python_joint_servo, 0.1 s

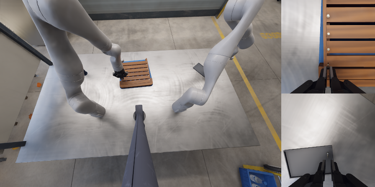R joints -22 47 42 99 -39 50 21, 384 -694 56, -1 -1 -100, -86 -51 1, 13. L joints 45 27 14 125 -13 29 -24, 340 138 74, 0 0 -100, 5 -100 0, 6. Camera -104 -3 800, 36 -2 -93, -6 -100 0
right.servo_j([-0.388, 0.822, 0.730, 1.720, -0.673, 0.867, 0.375])
right.gripper.move(0.013)
left.servo_j([0.782, 0.478, 0.242, 2.182, -0.226, 0.506, -0.410])
left.gripper.move(0.006)

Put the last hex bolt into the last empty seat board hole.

right.servo_j([-0.325, 0.878, 0.757, 1.698, -0.637, 0.850, 0.314])
right.gripper.move(0.009)
left.servo_j([0.776, 0.491, 0.234, 2.187, -0.232, 0.489, -0.405])
left.gripper.move(0.000)
